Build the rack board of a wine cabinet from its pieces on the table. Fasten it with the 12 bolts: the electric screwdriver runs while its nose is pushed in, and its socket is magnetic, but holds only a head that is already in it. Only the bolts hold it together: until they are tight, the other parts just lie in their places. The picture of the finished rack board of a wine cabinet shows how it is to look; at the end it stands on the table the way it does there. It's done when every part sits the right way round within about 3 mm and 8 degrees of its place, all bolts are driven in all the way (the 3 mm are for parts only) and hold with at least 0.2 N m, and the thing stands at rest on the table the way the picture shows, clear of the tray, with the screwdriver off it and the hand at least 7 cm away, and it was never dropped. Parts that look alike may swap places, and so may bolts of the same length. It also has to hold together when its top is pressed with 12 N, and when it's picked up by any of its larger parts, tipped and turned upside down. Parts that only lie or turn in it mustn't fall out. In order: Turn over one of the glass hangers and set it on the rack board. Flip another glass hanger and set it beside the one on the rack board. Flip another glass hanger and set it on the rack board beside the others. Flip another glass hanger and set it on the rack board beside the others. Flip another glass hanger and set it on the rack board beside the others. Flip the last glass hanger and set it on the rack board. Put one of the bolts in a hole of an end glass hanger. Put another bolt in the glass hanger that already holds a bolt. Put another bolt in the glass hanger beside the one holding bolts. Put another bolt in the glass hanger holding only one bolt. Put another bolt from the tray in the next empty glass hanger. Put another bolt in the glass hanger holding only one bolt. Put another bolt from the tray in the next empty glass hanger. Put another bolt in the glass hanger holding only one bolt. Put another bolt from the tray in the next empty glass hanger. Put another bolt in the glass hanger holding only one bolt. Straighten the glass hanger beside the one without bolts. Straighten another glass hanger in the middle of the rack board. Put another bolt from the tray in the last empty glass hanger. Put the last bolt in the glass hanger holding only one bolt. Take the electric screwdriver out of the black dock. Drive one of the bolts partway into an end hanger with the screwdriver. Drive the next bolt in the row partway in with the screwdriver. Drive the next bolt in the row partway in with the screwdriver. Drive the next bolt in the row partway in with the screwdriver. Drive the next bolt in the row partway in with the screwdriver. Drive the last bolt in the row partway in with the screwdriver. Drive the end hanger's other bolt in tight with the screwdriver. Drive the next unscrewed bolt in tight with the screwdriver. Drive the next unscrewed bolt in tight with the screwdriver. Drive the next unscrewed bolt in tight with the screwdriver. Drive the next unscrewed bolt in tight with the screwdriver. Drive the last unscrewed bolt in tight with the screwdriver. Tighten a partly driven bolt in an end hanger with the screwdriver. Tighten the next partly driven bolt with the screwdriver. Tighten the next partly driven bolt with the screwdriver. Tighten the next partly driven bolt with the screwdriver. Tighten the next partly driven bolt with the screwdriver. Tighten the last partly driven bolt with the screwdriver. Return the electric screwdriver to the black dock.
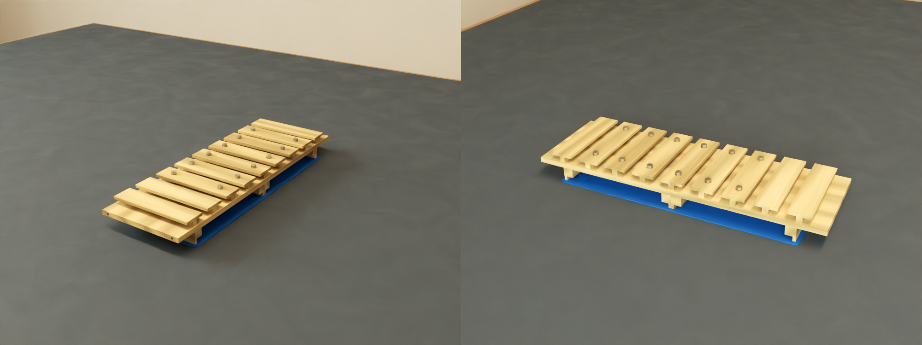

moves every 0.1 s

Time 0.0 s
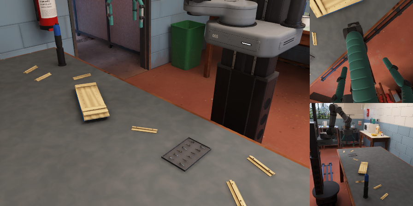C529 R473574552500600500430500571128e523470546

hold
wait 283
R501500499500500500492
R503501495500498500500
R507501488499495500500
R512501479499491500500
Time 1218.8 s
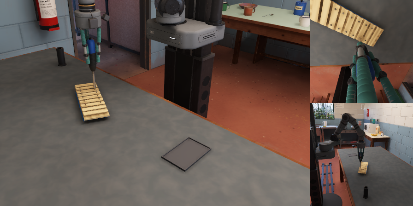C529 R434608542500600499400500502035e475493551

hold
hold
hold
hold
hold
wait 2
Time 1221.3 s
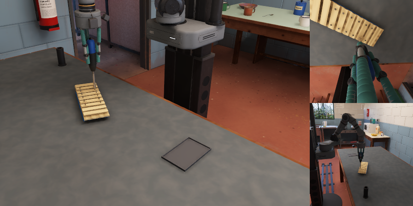C529 R434608542500600499400500502035e475493551

hold
hold
hold
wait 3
R500500500
R500495499
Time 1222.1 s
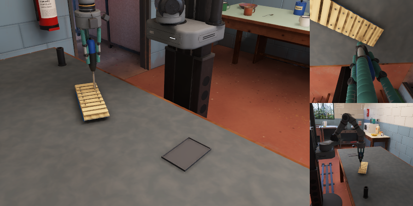C529 R434608542500600499400500502035e475493551

R499491498
R496492496
R494497495501500500500
R495500496
hold
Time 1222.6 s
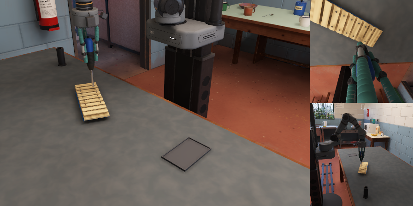C529 R432606540500600501400500502035e475493549

hold
hold
hold
hold
hold
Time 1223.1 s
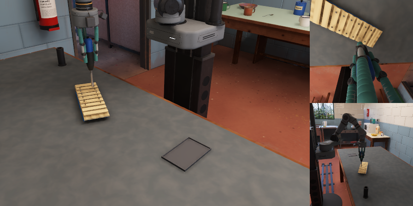C529 R432606540500600500400500502035e475493549

hold
hold
hold
hold
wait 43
R501500501500504500500
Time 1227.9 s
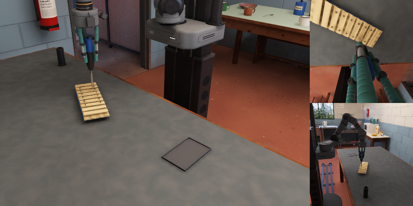C529 R432606540500600500400500503035e475493549

R503501503500510500500
R504501504499515500500
R504501504499516500500
R503500503500512500500
hold
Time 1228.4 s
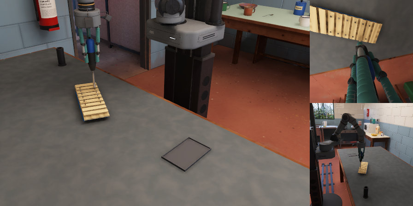C529 R433607542500600500403500526035e476493550

hold
hold
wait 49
R500501500e501504500
R500503500
R501503500
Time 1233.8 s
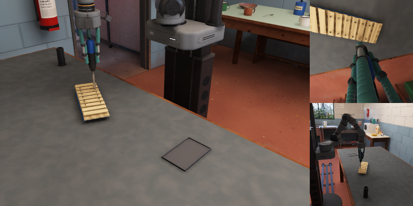C529 R433608542500600500403500526035e476494550

R500501500
hold
hold
R500499500
hold
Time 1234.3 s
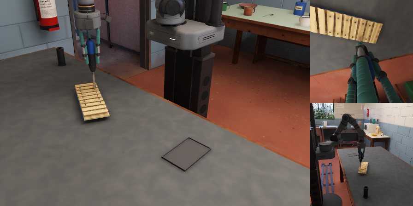C529 R433609542500600500403500526035e476495550

hold
hold
hold
hold
hold
hold
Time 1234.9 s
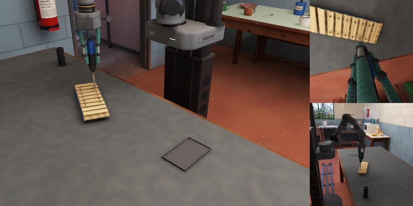C529 R433609542500600500403500526035e476495550

hold
hold
hold
hold
hold
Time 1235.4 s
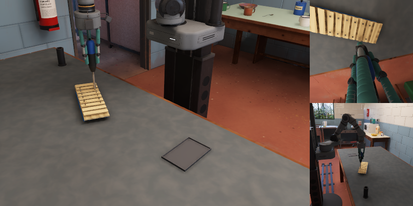C529 R433609542500600500403500526035e476495550

hold
hold
hold
hold
hold
hold
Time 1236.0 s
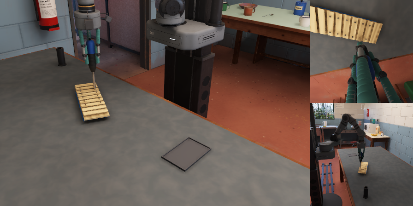C529 R433609542500600500403500526035e476495550

hold
hold
hold
hold
hold
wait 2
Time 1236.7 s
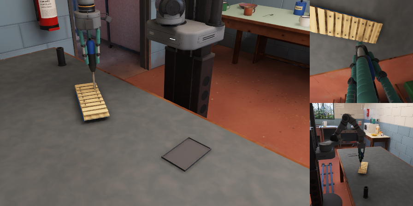C529 R433609542500600500403500526035e476495550

hold
hold
hold
hold
hold
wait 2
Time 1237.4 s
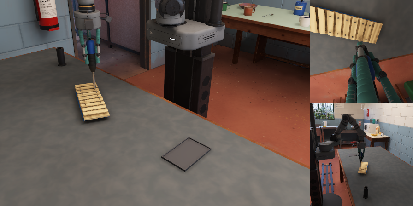C529 R433609542500600500403500526035e476495550

hold
hold
hold
hold
hold
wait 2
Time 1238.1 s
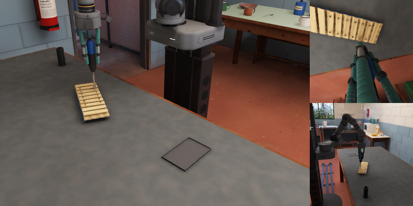C529 R433609542500600500403500526035e476495550

hold
hold
hold
hold
hold
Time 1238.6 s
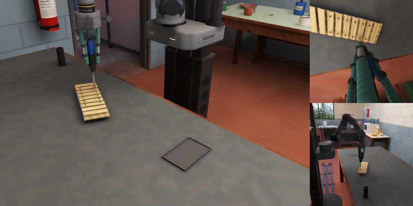C529 R433609542500600500403500526035e476495550

hold
hold
hold
hold
R500500500
hold
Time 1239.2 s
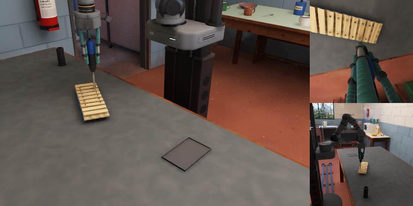C529 R433609542500600500403500526035e476495550

hold
hold
hold
hold
hold
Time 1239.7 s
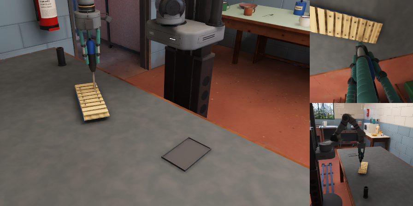C529 R433609542500600500403500526035e476495550

hold
hold
hold
hold
hold
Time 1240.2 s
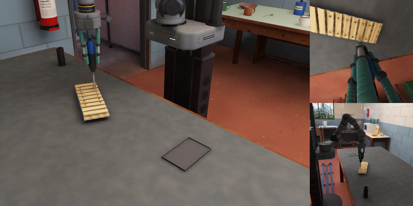C529 R433609542500600500403500526035e476495550

hold
hold
hold
hold
hold
hold
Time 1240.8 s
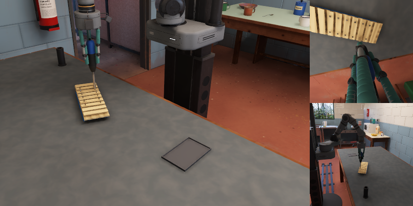C529 R433609542500600500403500526035e476495550

hold
hold
hold
hold
hold
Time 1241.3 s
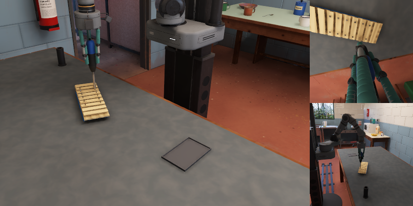C529 R433609542500600500403500526035e476495550

hold
hold
hold
hold
hold
hold
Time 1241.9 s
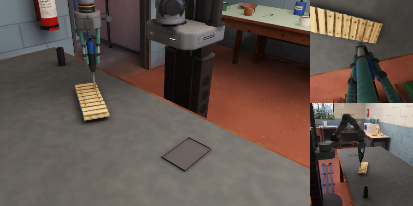C529 R433609542500600500403500526035e476495550

hold
hold
hold
hold
hold
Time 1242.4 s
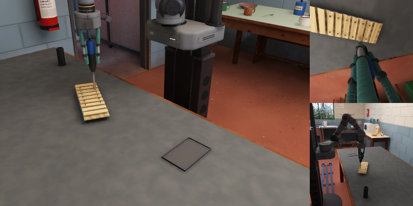C529 R433609542500600500403500526035e476495550

hold
hold
hold
hold
hold
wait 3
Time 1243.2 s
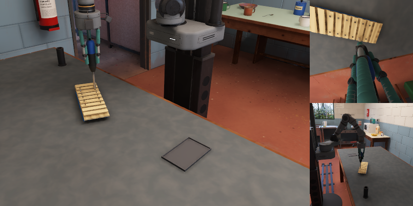C529 R433609542500600500403500526035e476495550

hold
hold
hold
hold
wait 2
R500501500
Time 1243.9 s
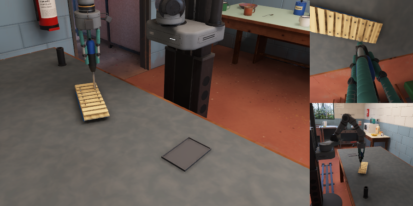C529 R433609542500600500403500526035e476495550

R500503500
R500506500e500507500
R500506500
hold
hold
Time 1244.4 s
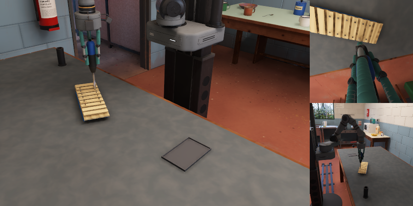C529 R434610542500600500403500526035e476496550

hold
hold
hold
hold
hold
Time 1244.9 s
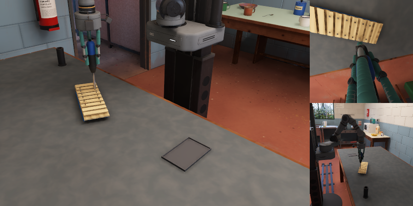C529 R434610542500600500403500526035e476496550

hold
hold
hold
hold
hold
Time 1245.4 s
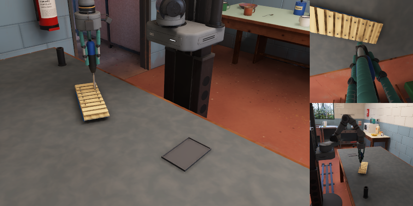C529 R433610542500600500403500526035e476496550

hold
hold
hold
hold
hold
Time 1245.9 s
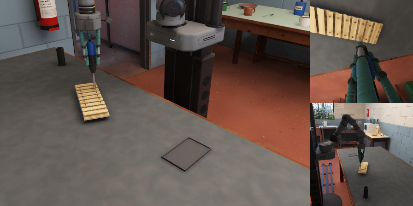C529 R433610542500600500403500526035e476496550

hold
hold
hold
hold
hold
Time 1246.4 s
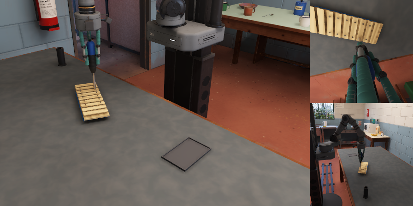C529 R433610542500600500403500526035e476496550

hold
hold
hold
hold
hold
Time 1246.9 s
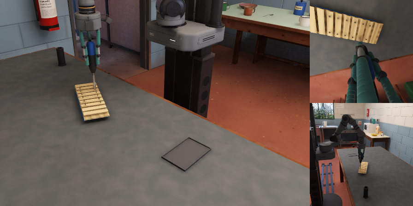C529 R433610542500600500403500526035e476496550

hold
hold
hold
hold
hold
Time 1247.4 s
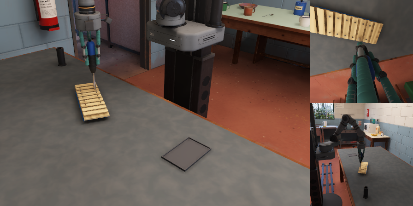C529 R433610542500600500403500526035e476496550

hold
hold
hold
hold
hold
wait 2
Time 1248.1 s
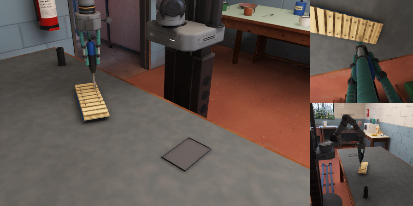C529 R433610542500600500403500526035e476496550

hold
hold
hold
hold
hold
hold
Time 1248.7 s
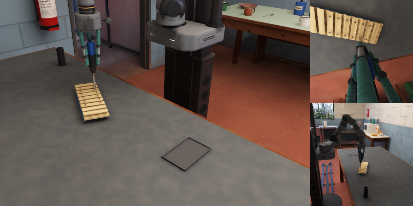C529 R433610542500600500403500526035e476496550

hold
hold
hold
hold
hold
hold
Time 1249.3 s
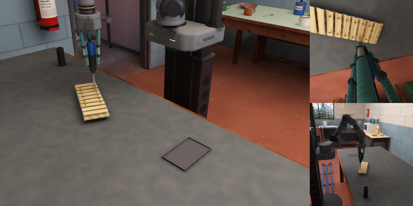C529 R433610542500600500403500526035e476496550

hold
hold
hold
hold
hold
hold
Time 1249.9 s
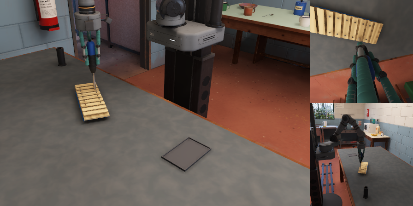C529 R433610542500600500403500526035e476496550

hold
hold
hold
hold
hold
hold
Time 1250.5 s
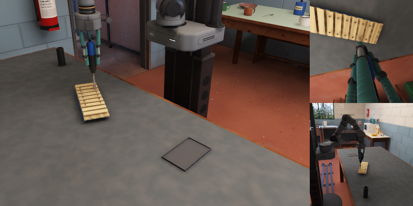C529 R433610542500600500403500526035e476496550

hold
hold
hold
hold
hold
hold
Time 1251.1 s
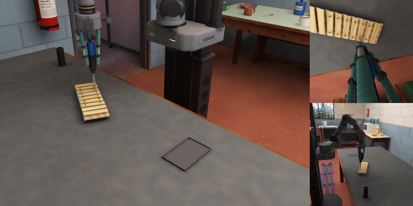C529 R433610542500600500403500526035e476496550

R500502500500498500500
R499502500500494500500
R500496500500494500500
R500485500500497500500
R500482500
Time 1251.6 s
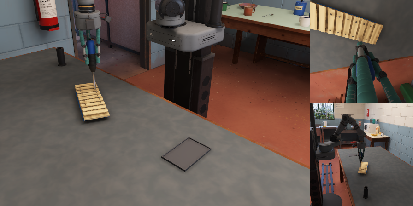C529 R433608542500600500402500520035e477495551

R500487500
R500496496500501500500
R501501488500503500500
R503503481500504500500
R503503480500505500500
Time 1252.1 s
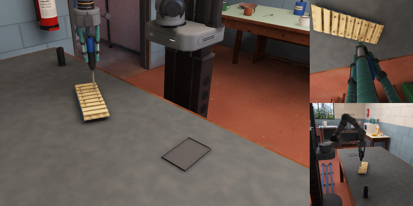C529 R434605537500600500403500523035e478495549

R502502485500504500500
R501501493
hold
hold
hold
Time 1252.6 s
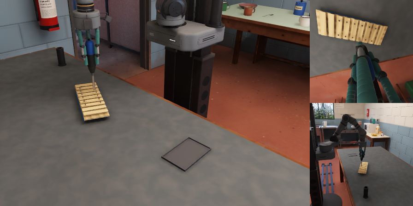C529 R434606533500600500404500526035e478496547

hold
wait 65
R501499501500497500500
R503500502500493500500
R505501502500491500500
R505501503500491500500
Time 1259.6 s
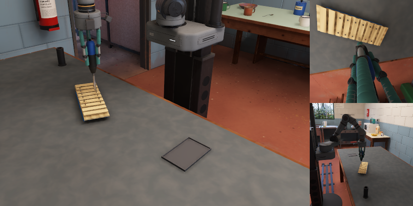C529 R436607534500600500402500518035e479495547

R503500502500494500500
hold
hold
hold
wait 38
R500500500
